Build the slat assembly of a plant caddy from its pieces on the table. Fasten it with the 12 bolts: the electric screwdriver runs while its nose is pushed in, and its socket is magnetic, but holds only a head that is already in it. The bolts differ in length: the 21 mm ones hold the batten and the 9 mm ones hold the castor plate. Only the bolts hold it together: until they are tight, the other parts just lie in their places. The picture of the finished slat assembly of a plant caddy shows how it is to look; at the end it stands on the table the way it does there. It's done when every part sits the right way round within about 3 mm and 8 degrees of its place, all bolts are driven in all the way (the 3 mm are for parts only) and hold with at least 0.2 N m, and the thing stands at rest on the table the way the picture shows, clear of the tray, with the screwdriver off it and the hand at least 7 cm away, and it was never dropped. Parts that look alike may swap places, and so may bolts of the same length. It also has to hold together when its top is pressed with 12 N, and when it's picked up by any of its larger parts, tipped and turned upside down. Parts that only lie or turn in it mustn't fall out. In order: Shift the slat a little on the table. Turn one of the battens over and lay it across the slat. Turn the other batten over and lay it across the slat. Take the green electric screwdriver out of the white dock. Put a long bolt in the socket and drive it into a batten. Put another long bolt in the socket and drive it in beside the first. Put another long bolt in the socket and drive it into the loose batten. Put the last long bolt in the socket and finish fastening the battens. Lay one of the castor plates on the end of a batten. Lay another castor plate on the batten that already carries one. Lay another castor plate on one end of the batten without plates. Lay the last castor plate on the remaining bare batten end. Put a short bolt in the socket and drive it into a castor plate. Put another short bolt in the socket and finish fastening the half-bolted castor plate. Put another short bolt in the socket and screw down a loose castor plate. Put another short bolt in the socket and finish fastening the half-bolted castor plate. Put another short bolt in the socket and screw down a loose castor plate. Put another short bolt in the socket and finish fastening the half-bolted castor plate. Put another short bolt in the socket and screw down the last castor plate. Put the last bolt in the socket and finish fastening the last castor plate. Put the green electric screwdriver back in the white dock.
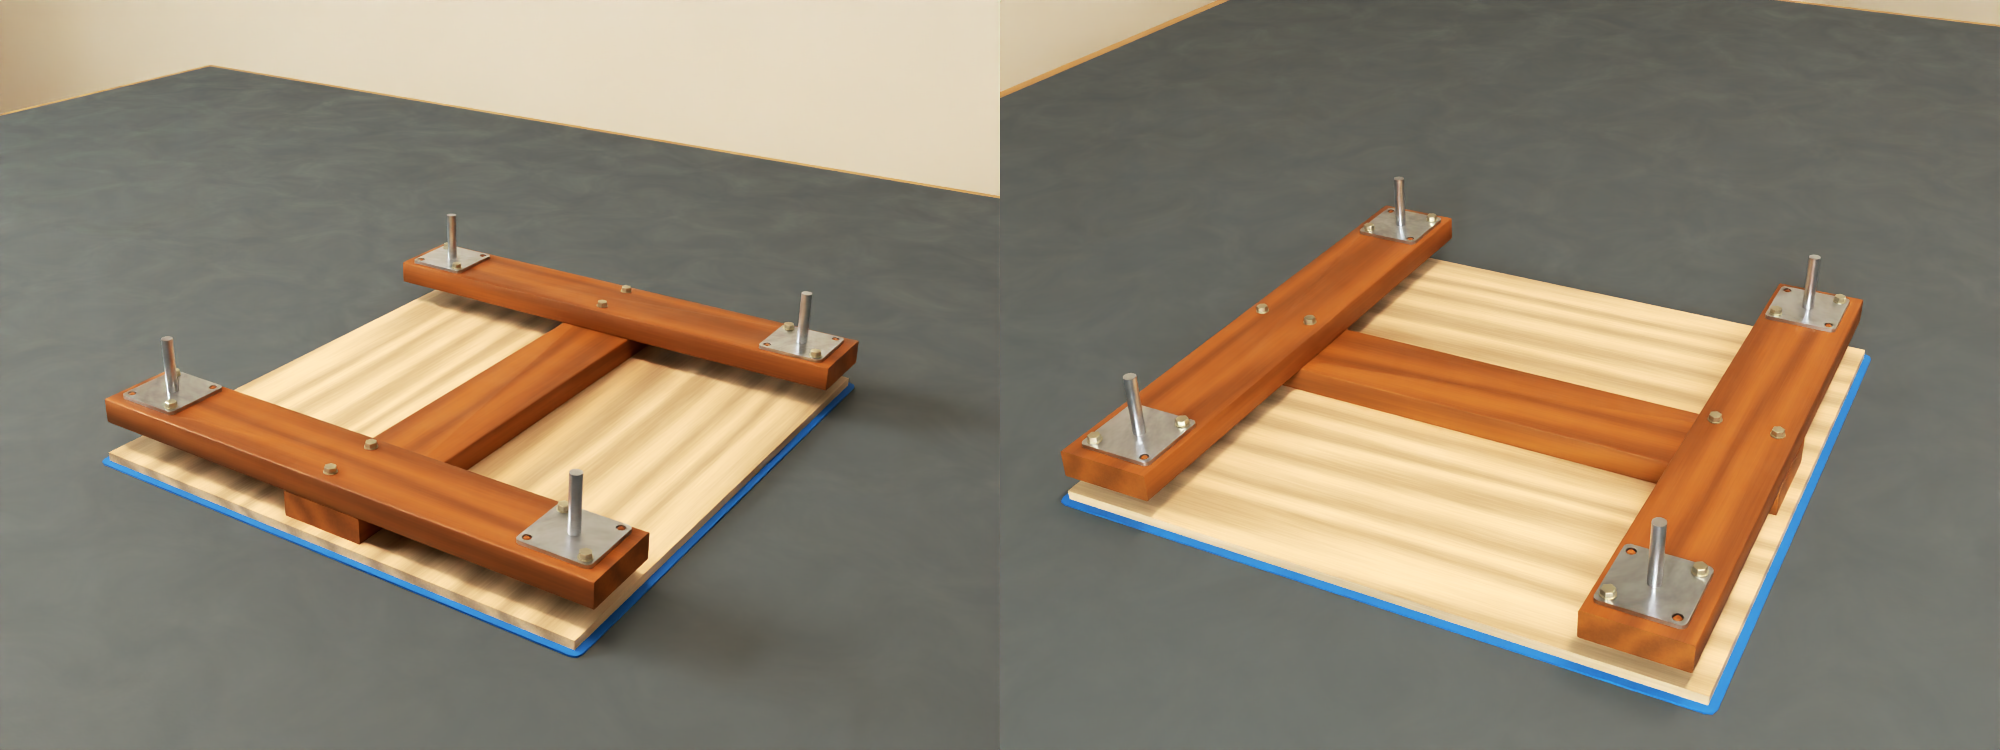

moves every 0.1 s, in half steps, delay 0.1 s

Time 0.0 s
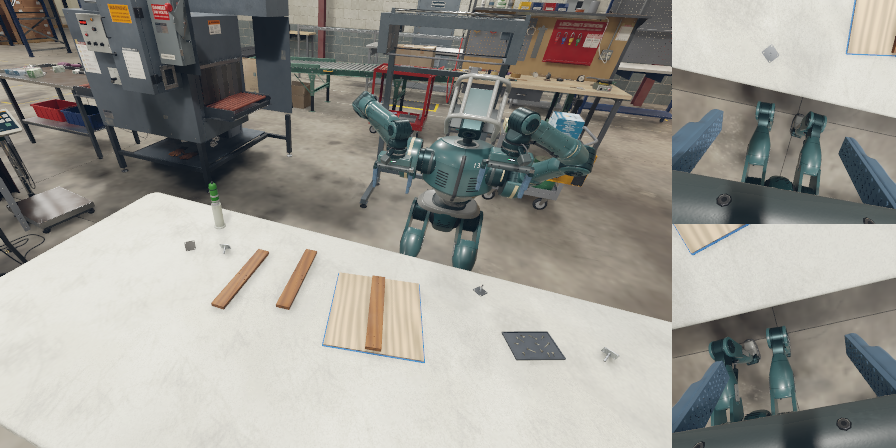C534 R556638513499600500406499534110e533583584 L630615470500600501406500534110e694594490

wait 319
R500498500 L500498500
R500490500e500490500 L500490500e500490500
R500476500e500476500 L500476500e500476500
R500464500e500462500 L500464500e500464500
R500454500e500452500 L500454500e500454500
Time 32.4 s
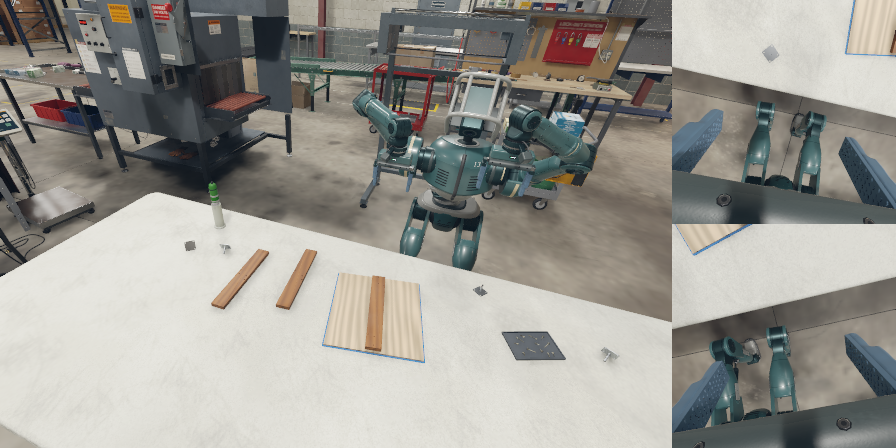C534 R556634513499600500406499534110e533578584 L630611470500600501406500534110e694589490

R500446500e498444500 L500446500e502444498
R500440500e498436500 L500440500e502438498
R500436500e496430498 L500436500e503432494
R500436500e490424497 L500436500e505428490
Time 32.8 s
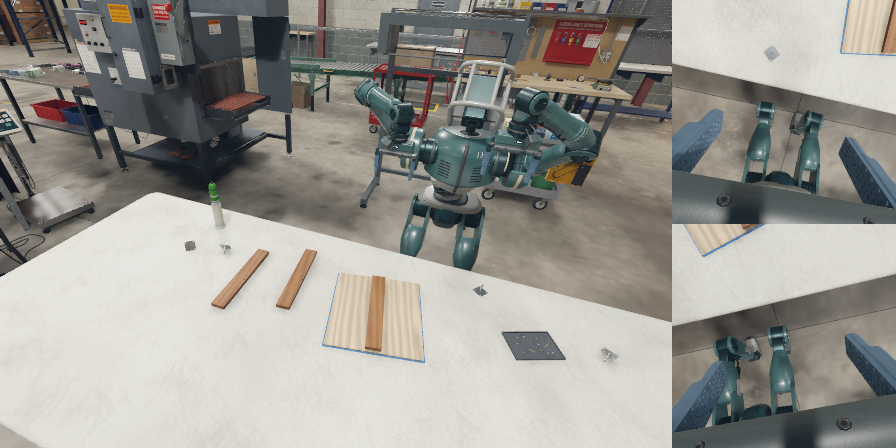C534 R556621513499600500406499534110e535566585 L630599470500600500406500534110e693577492

R500438500e486422497 L498438500e507428487
R500442500e482420496 L498442500e510430481
R500450500e478424496 L500450500e512434477
R500460500e476432494 L500460500e514444473
